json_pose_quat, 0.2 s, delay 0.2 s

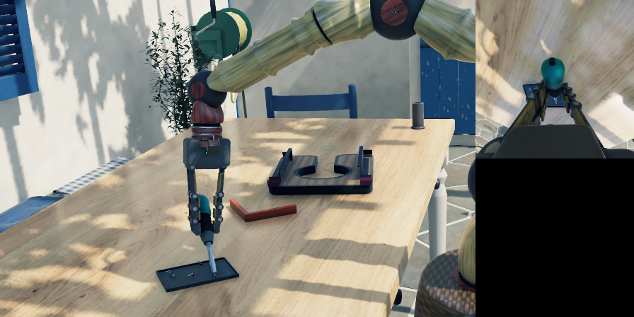R 614 66 79, 2 20 -98, -81 -57 -13, 30. Base. Camera 21 1320 591, 36 -89 -26, -93 -36 -8
{"arm": {"position": [0.614, 0.066, 0.079], "rotation": [0.096, -0.886, 0.452, 0.039], "gripper": 0.030}, "base": [0.000, 0.000, 0.000]}

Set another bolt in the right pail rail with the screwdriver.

{"arm": {"position": [0.611, 0.070, 0.078], "rotation": [0.122, -0.899, 0.421, 0.019], "gripper": 0.000}}
